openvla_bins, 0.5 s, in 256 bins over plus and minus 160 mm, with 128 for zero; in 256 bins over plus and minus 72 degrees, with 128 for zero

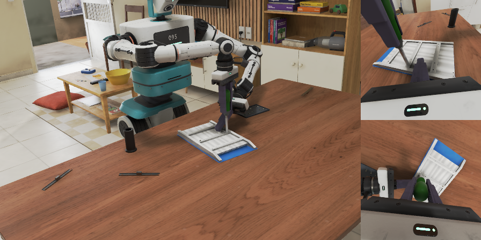R 189 -48 1615, 7 92 38, -61 34 -71, 35. L 163 33 1682, -51 73 -45, -78 -19 59, 0. Base. Camera 722, -7 -92 -39

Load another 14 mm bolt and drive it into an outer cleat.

128 119 123 128 128 128 0 128 128 128 128 128 128 0 128 128 128
